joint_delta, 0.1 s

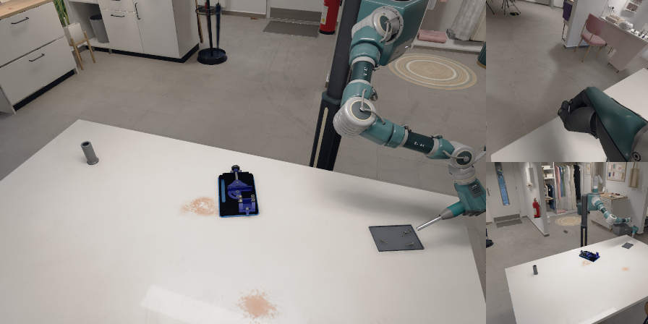R joints 43 57 -65 96 38 -48 79, 575 -229 99, 5 35 -94, 92 -38 -9, 0, tips 34 65 102, 20 40 66, 6 36 69, -9 30 66, -21 29 66. Torso joints 774. Base. Camera 549 -1209 886, -55 51 -66, 68 73 0

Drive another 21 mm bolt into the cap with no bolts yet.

R504437478427484488465500t499501499i499505491m500507487r499513486l499510480 B500500500
